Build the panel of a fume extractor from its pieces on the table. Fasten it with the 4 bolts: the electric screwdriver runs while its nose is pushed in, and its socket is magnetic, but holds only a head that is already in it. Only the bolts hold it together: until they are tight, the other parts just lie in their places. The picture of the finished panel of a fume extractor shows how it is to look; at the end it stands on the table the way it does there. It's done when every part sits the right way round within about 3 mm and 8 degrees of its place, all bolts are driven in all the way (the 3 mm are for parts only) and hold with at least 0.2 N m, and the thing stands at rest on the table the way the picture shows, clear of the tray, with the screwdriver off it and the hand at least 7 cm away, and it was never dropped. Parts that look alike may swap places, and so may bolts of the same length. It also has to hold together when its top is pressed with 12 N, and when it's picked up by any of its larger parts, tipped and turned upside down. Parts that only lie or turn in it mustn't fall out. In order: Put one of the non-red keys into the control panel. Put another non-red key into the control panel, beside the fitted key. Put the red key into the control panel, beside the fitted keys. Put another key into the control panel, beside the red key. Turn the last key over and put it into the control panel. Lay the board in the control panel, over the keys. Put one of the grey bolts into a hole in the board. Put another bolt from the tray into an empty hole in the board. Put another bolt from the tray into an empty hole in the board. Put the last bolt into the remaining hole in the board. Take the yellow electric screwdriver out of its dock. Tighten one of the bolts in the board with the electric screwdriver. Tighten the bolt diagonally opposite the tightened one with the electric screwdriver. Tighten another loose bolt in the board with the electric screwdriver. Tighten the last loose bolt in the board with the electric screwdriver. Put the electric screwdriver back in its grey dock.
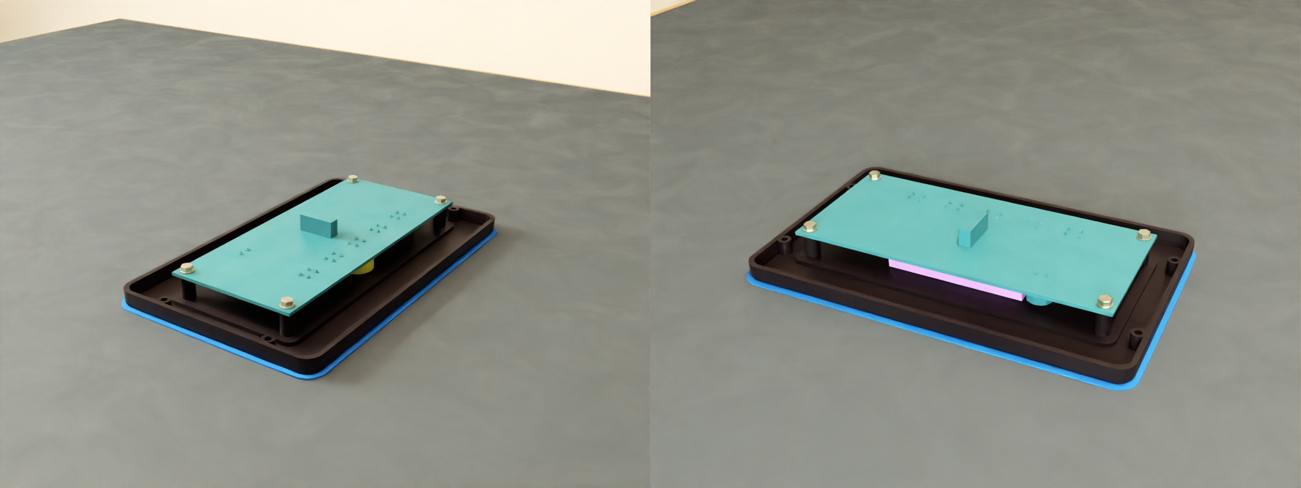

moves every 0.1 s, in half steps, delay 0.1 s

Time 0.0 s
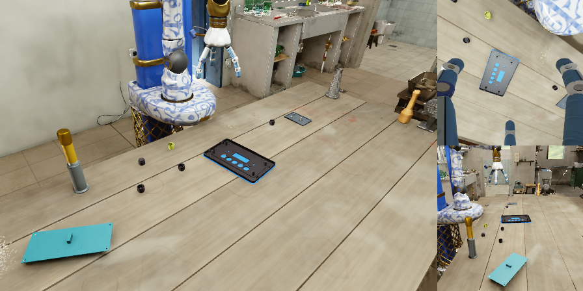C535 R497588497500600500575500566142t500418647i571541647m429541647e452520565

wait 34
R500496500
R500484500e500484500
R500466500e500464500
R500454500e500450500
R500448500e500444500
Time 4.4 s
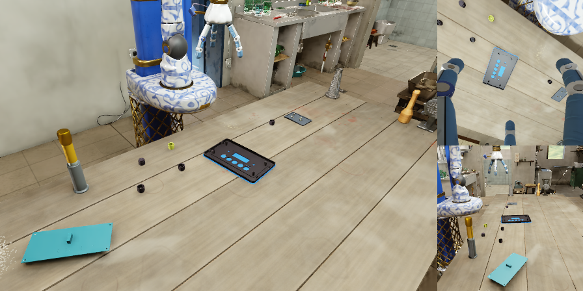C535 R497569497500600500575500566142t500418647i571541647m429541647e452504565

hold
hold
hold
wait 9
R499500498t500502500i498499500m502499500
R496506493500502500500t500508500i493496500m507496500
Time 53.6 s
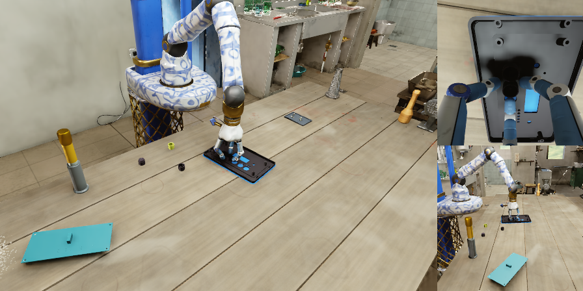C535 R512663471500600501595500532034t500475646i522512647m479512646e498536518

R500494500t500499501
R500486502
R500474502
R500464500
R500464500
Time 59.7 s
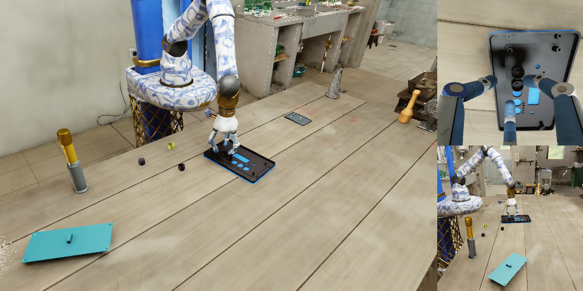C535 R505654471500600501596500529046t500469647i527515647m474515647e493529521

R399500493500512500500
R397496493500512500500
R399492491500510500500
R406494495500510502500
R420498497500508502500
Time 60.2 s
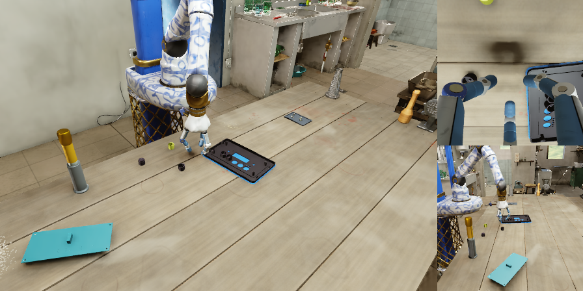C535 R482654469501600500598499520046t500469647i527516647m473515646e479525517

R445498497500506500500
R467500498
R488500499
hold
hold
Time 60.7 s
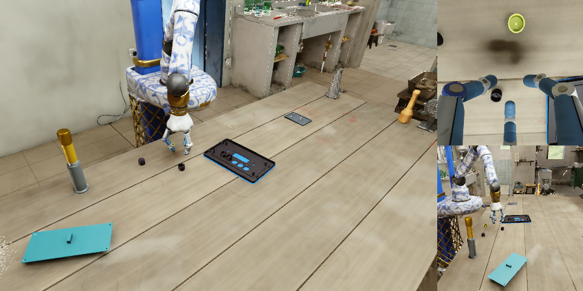C535 R466653468501600500599499515046t500469647i527516647m473515646e472524515

hold
hold
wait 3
B492501500
B477503500
B462506500
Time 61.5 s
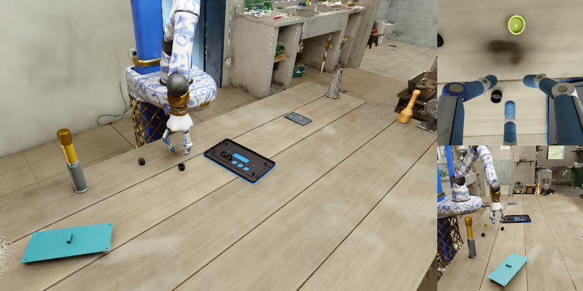C535 R465654470500600501599500515046t500469647i527516647m473515646e472524516

B455507500
B457506500
B465505500
B481503500
hold
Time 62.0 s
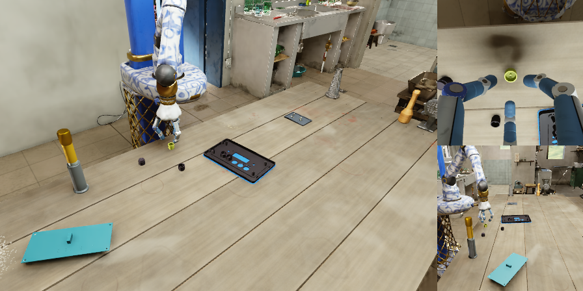C535 R454653488501600500599499515046t500469647i527516647m473515646e461524533

hold
hold
hold
hold
hold
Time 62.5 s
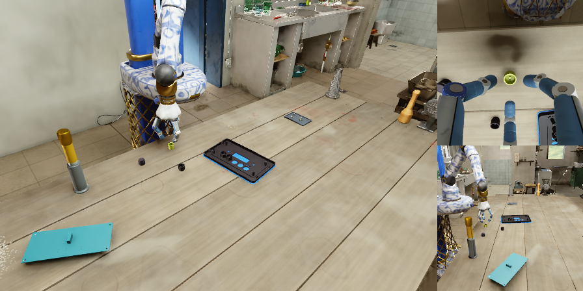C535 R454653488501600500599499515046t500469647i527516647m473515646e460524535

hold
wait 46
R500502500
R500510500
R500520498
R499530498
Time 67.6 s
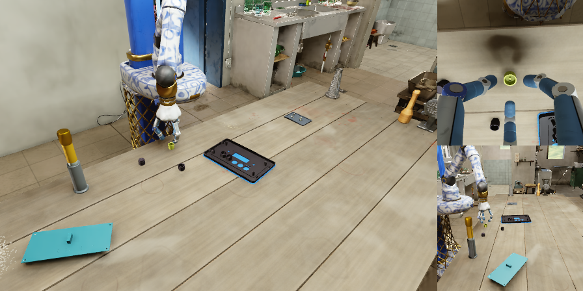C535 R454655488500600500599500515046t500469647i527516647m473515646e460525534

R498534500
R500530502
R503522503
R502514500
R500508500
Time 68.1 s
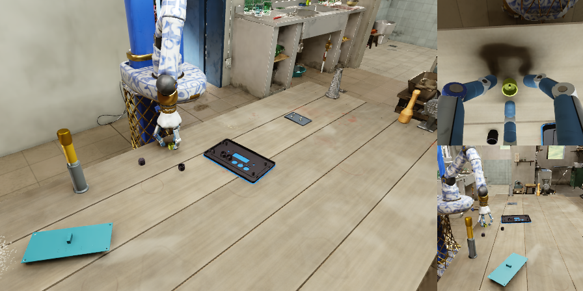C535 R454662488500600500599500515046t500469647i527516647m473515646e460529529

hold
hold
Rt500503499i498499500m501500500
Rt500509500i493496500m506497500
Rt500513500i489494500m510494500
Rt500512500i489494500m510494500
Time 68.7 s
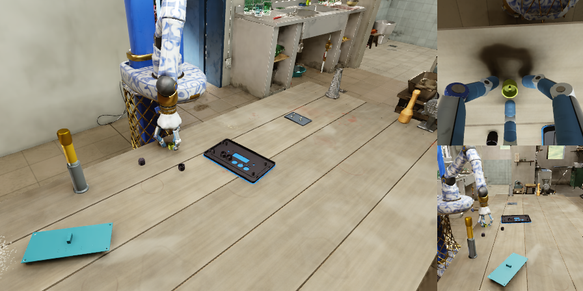C535 R454663488500600500599499515038t500475647i524513647m476514646e459530529

Rt500506500i490495500m510494500
Rt500505500i495497500m504498500
Rt500503498i497498498m502499498
Rt500506497i493496496m506497496
Rt500509495i489494493m511494494
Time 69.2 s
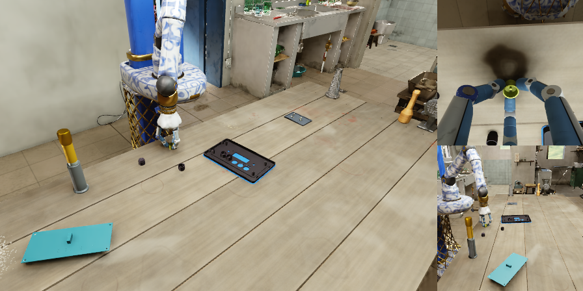C535 R454663488501600500599499515021t500483647i516509647m482510647e459530529

Ri488493494
Ri489494494m511494495
hold
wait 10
R500494500
R500488500
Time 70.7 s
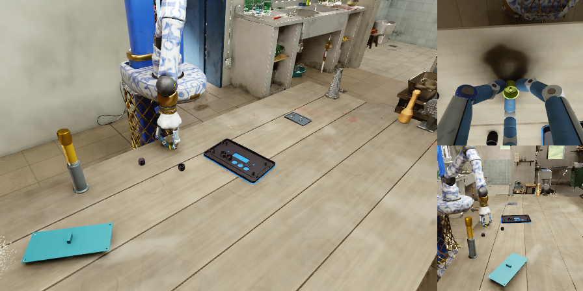C535 R454663488500600500599499515020t500484646i515509646m483510646e459530529

R502476500
R502464500
R511458497500500502500
R525456490500498502500
R546464482500496502500
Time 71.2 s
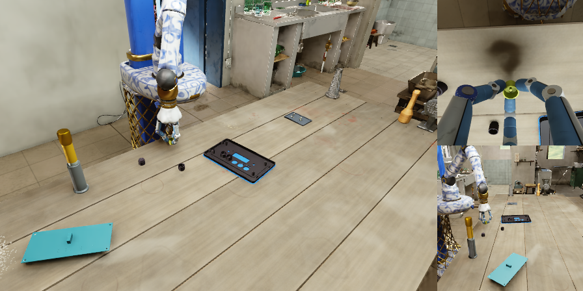C535 R454657488500600500599500515020t500484646i515509646m483510646e460526533

R565476477497494503500
R582492475497494503500
R592500471497494503500e562524507
R595502468495492505500i489495495
R596502468495492505500
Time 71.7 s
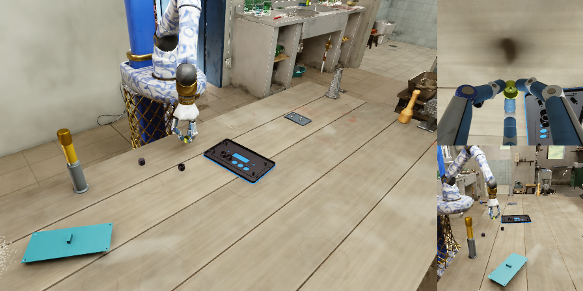C535 R473651482497600498598503520020t500484646i515509646m483510646e472527537

R594502470495494503500
R595500468495492503500
R597502466495492503500m511493494
R597506464495492503500
R589506466495494503500
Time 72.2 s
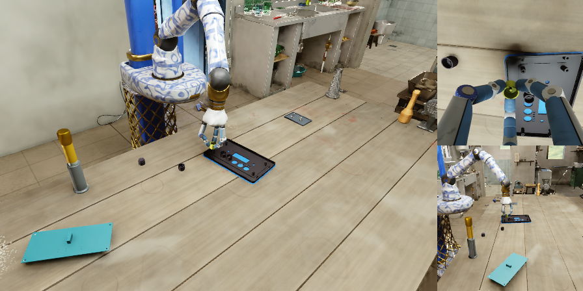C535 R499651473493600494596508527020t500484646i515509646m483509646e486537538

R579502472495494503500i490494495
R561500480m511494495
R538500487496498501500
R520500493498498500500m512494495
hold
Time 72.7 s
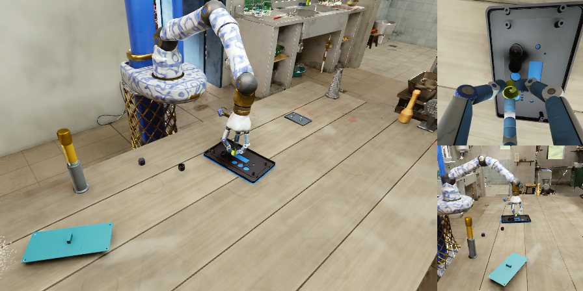C535 R517652466490599491594512530019t500484646i515509646m483509646e494549536

hold
hold
hold
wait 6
Ri489495495
Rm512493494
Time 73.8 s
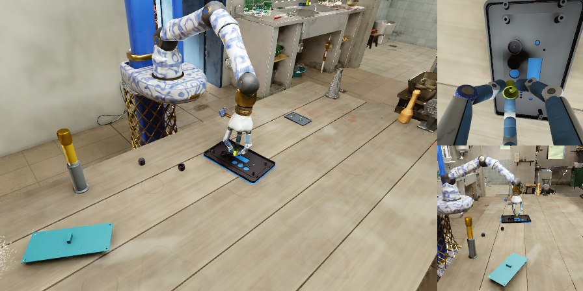C535 R518652466491599490594512531019t500484646i515509646m483510646e494549536

hold
hold
hold
Rt499507497
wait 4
Rm512494494
hold
Rt499507497
Rt499507497
Rt499507497
Rt499507497
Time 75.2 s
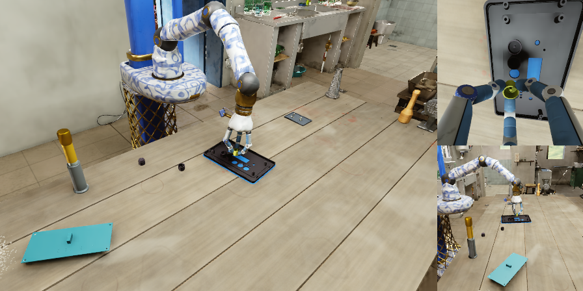C535 R518652466491599490594512531020t500484646i515509646m483509646e494549536

Rt499507497
Rt499507497
Rt499507497
Rt499507497i490494495
Rt499507497
Rt499507497
Rt499508497
Rt499508497
Rt499508497i489495495
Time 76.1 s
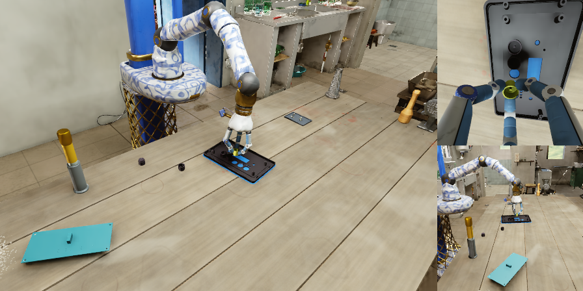C535 R518652466491599490594512531020t500484646i516508646m483509646e494549536

Rt499508497
Rm512493494
Rt499508496
Rt499508496
Rt499508496
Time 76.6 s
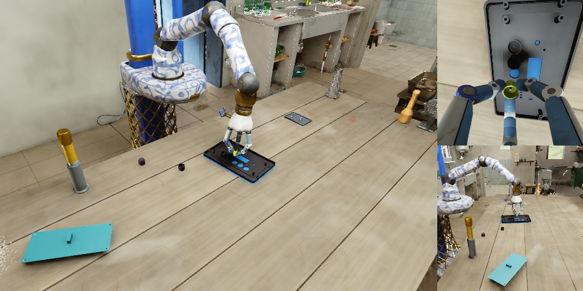C535 R518652466491599490594512531019t500484647i515509646m483509646e494549536

Rt499508497m511493494
Rt499508497
R500504500t499508497
R500510502t499508496
R500520502t499508496m512494494
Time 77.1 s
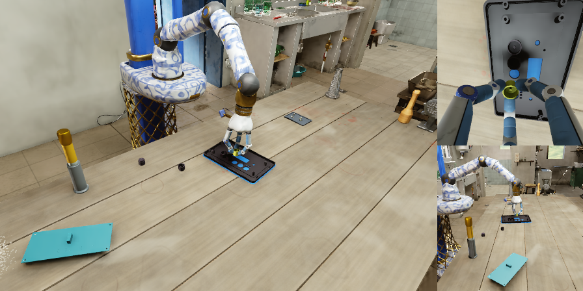C535 R518652466491599490594512531019t500484647i515509646m483509646e494549536

R499530504t499508496i490495495e510516500
R497532503t499508496
R498526501t499508496
R500516500t499508497
R500508500t499508497
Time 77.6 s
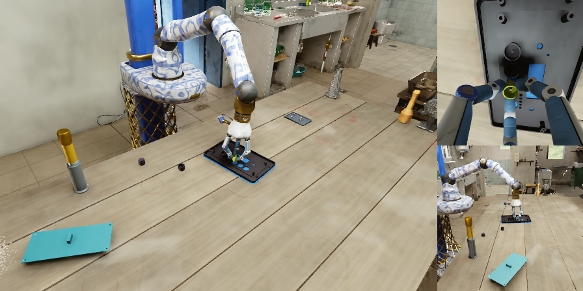C535 R518659466491599491594512531019t500484646i516509646m483509646e496553535

R500506502t499508497
R500508502t499508496
R502508500t499508496m511493494
R502504500t499508496
R500500502t499508497
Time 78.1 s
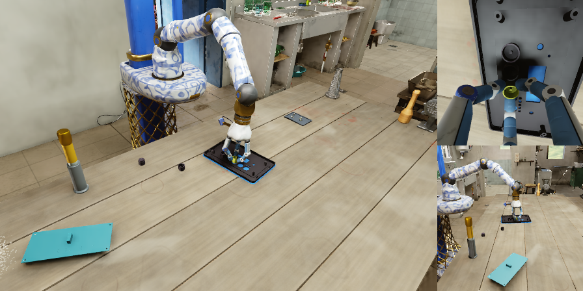C535 R518662466491599491594512531019t500484646i516509646m483509646e496555535

R501500504t499508497
Rt499508497
R501500502t499508496
R501500502500500498500t499508496
R500500500505500495500t499508496
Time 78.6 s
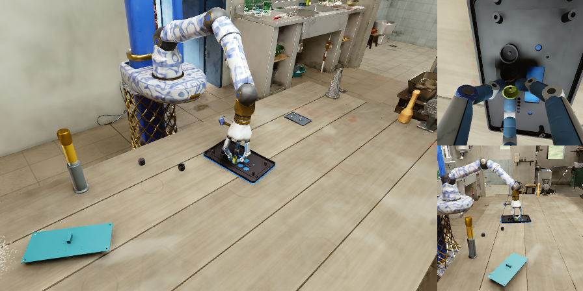C535 R518662467491599490594512531019t500484647i515509646m483509646e497554535

R499502498508500494500t499508496m511495494
R499502498508500492500t499508496
R498502500508500492500t499508496
R499504498510500492500t499509497
R499504498508500492500m511494495
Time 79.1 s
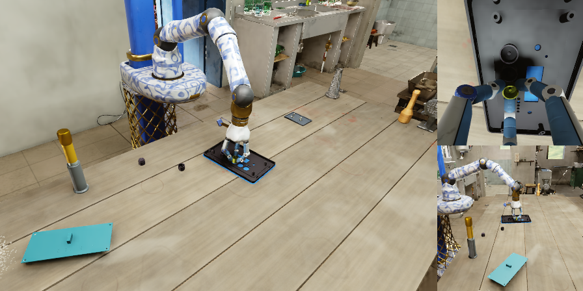C535 R518662467496600496595505531020t500483646i515508646m483509645e493554532

R498506500505500495500t499509496
Rt499509496i490496496
R500504500t499509496
Rt499509496
Rt499509496
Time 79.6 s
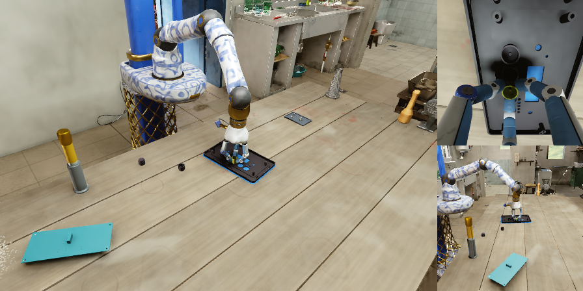C535 R517663466500600500595500531019t500483647i515508646m483508645e491555529

Rt499509496m511495496
Rt499509496
Rt499509496
R502504500t499509496m511495495
Rt499509496
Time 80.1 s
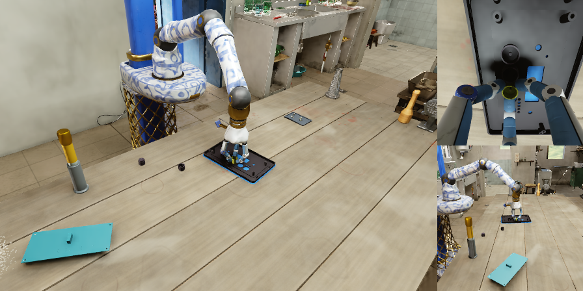C535 R517663466500600500595500531019t500483647i515508646m483508646e490555529

Rt499509496
R502502500t499509496i491496496
R502500499t499509496
R505496497t499509496
R504496499t499509496m511495495
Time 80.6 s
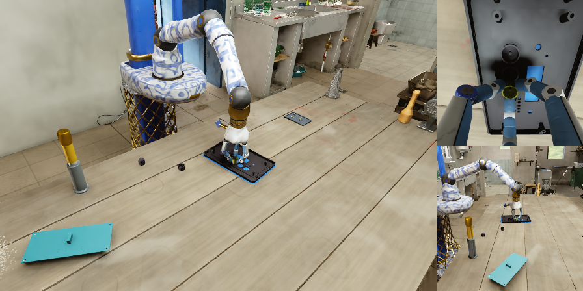C535 R518662466500600501595500531020t500483647i516508646m483509646e490555529

R504498501t499509496
R501500502t499509496m511494495
R501500502t499509496
R501500502t499509496
Rt499509496
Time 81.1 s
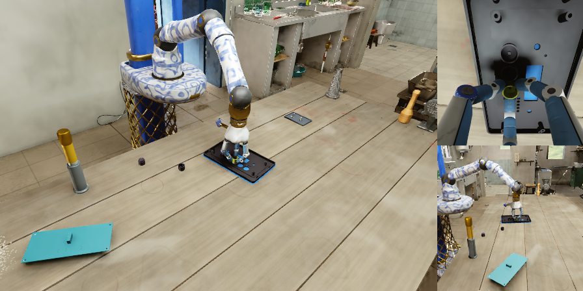C535 R518662467500600500595500531020t500483647i516508646m483509646e491555529

R500500502t499509496
Rt499509496
R500500500t499509496m510495496
R498498500t499509496
R499498498t499509496m511494495
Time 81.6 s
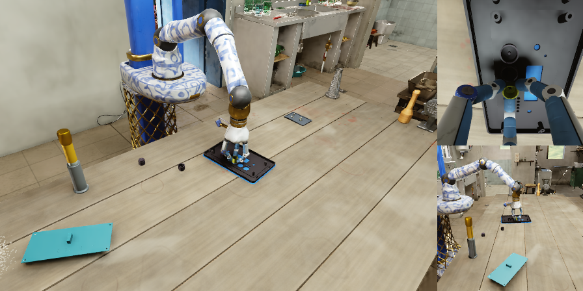C535 R518662467500600500595500531020t500484646i515509646m483509646e491555529

Rt499509496m512494494
Rt499509496m512493494
R500500498t499509496
Rt499509496m511493495
R500500500t499508496
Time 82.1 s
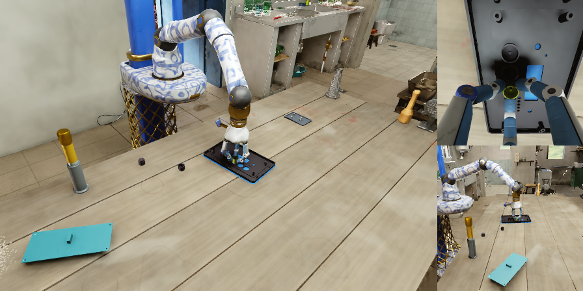C535 R518662466500600500595500531020t500484646i516509646m483510646e490555529

R500500502t499508496
R498502501t499508496
R498504500t499508496
R500506500t499508497m511494495
Rt499508496m512494494
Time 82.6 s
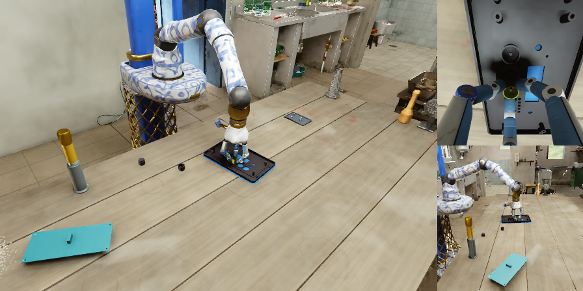C535 R517663466500600500595500531020t500484646i516509646m483509646e490555529

Rt499508496
Rt499509496m512493494
Rt499508497m511493495
Rt499508497
Rt499508496
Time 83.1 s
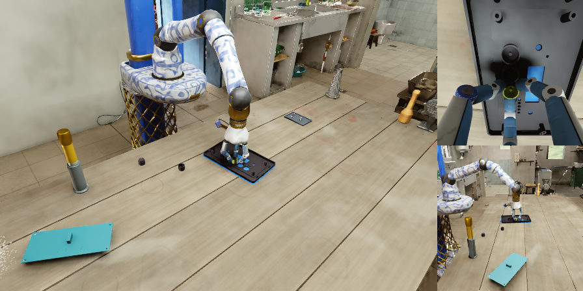C535 R517663466500600500595500531020t500484646i516509646m483509646e490555529

Rt499509496i490496496m512494494
Rt499508496i491496496m511494495
Rt500503499i496498499m505497498
Rt500499500i500499500m499500500
Rt500499500i501500500
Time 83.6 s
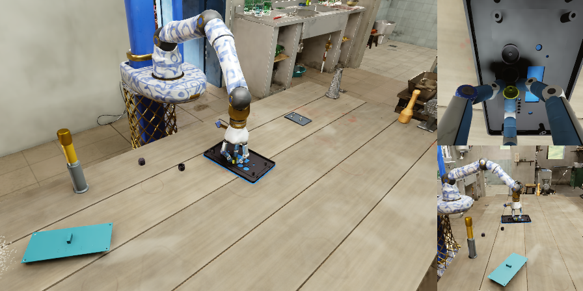C535 R517663466500600500595500531020t500484646i516509647m483510646e490555529

Rt500498500i501501500m498501500
Rt500498500i502501500m498501500
Rt500496500i503502500m497502500
Rt500493500i505503500m496503500
Rm497502500
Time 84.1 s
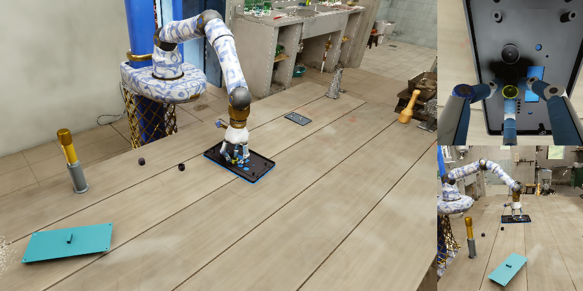C535 R518663466500600500595500531028t500479647i519510647m480511647e490555529

hold
hold
R500494500
R498484500
R500472500
R502462500
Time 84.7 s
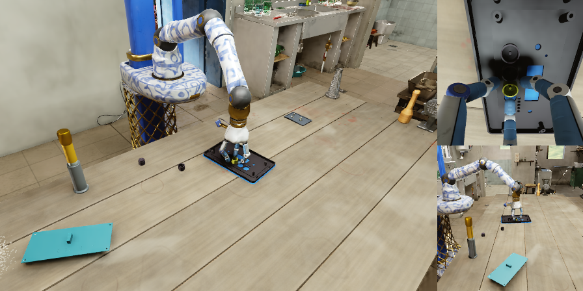C535 R517662466500600500595500531036t500474647i523512647m477513647e490554529

R501464502
R500474502
R500488500
hold
R500498500
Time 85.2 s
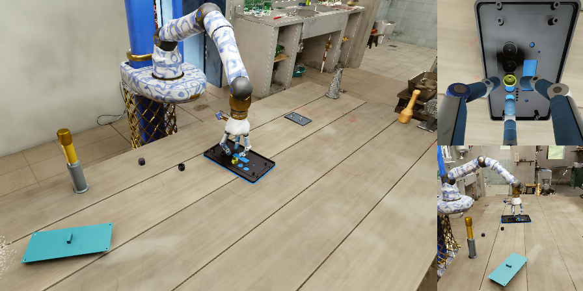C535 R518654467500600500595500531036t500474647i523512647m477513647e489550531

hold
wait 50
R494500499t500496500i503502499m497502500
R484500496t500495500i504503499m496503500
R471500493
R454500487m498501500
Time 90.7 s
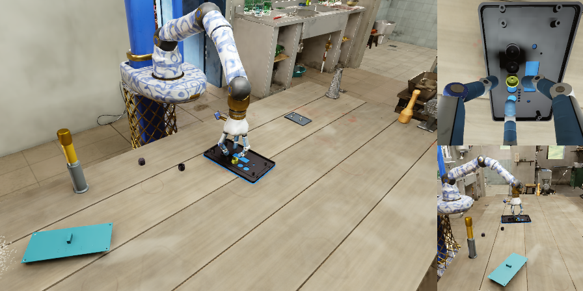C535 R515654466500600500595500531043t500470647i525514646m475515647e489550530

R436498482
R418496480e468484488
R408496481
R406500481
R404502478
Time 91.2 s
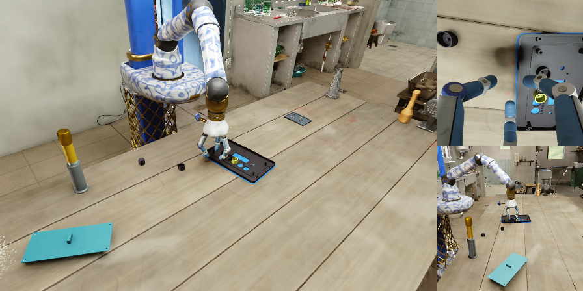C535 R496654461500600500595500531046t500469647i526515646m473515647e481546527

R406504479
R412500480
R422496483
R435494486
R455496491
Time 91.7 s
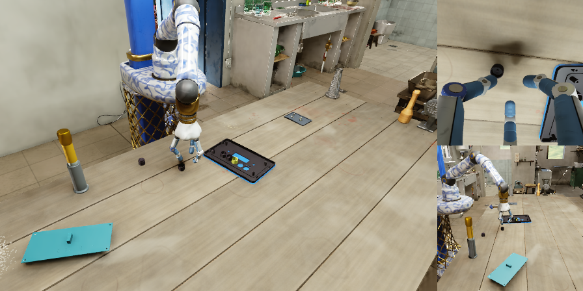C535 R473654456500600500595500532046t500469647i527515646m473515647e469543522

R473500493
R488500497
hold
hold
hold
hold
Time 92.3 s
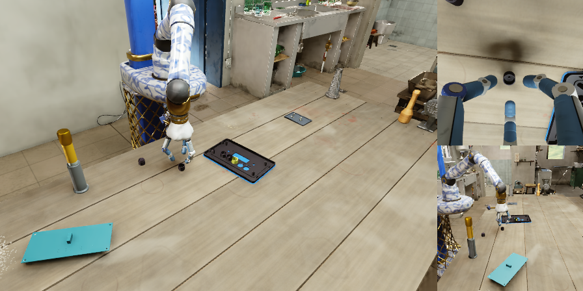C535 R468653455500600500595500531046t500469647i527515646m473515647e465543521

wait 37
R500500500
R500506500
R500514500
R500524498e508516492
R500532498
R502532499
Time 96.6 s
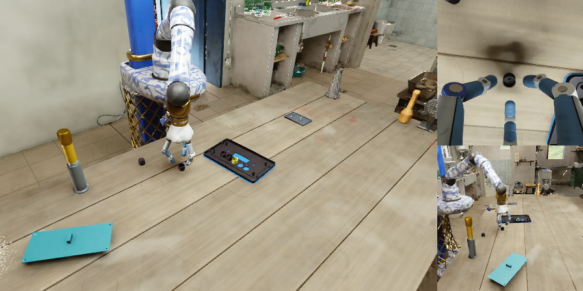C535 R468656455500600501595500531046t500469647i527515646m473515647e466545520

R502528499
R500520500
R498512500
R498506500
hold
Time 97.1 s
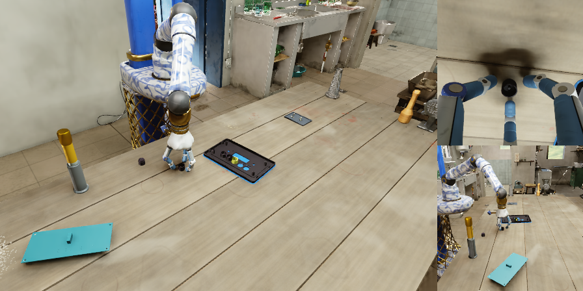C535 R468663455500600501595500531046t500469647i527515646m473515647e466549518

hold
Rt500505500i497498500m504498500
Rt500510500i492495500m509495500
Rt500512500i490494500m511494500
Rt500512500i490494500m511494500
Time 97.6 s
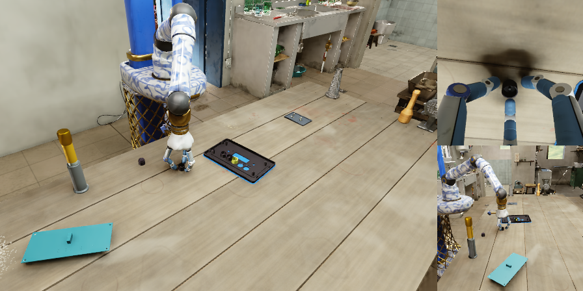C535 R468663454500600500595500531034t500476647i522513646m478513647e466549517

Rt500505500i494497500m505497500
Rt500501500i499499500m501499500
Rt500504498i496498498m505497497
Rt500508496i492496496m510494495
Rt500510495i489494494m512493493
